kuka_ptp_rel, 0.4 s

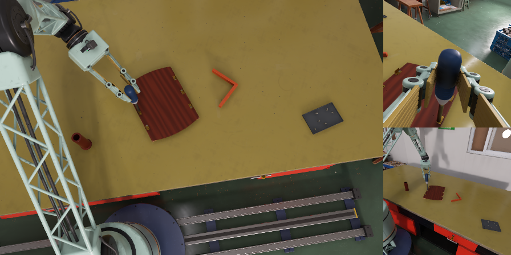R joints -4 45 101 -32 91 -20, 594 -136 201, -67 -58 -47, -66 75 1, 35. Torso joints 25. Base. Camera 107 -308 1235, 30 -3 -95, -14 -99 -1

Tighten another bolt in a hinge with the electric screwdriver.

GRIP(26.0)
